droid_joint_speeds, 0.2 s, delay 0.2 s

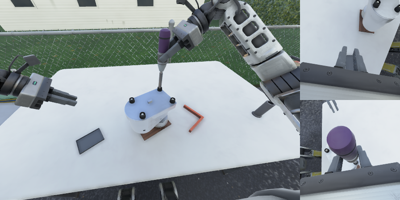R joints 77 39 -47 88 -70 88 -39, 484 -98 352, 1 75 -67, 100 0 1, 36. L joints 60 79 -55 112 -67 66 -43, 419 251 226, 22 -61 -76, -94 -34 -1, 18. Torso joints 381. Base. Head -7 45. Camera 120 -10 496, 70 -8 -71, -12 -99 0

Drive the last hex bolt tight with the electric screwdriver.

[-0.01, 0.01, 0.00, 0.00, 0.00, 0.00, 0.00, 0.76, 0.00, 0.00, 0.00, 0.00, 0.00, 0.00, 0.00, 0.84, 0.000, 0.000, 0.000, 0.00, 0.00, 0.00]
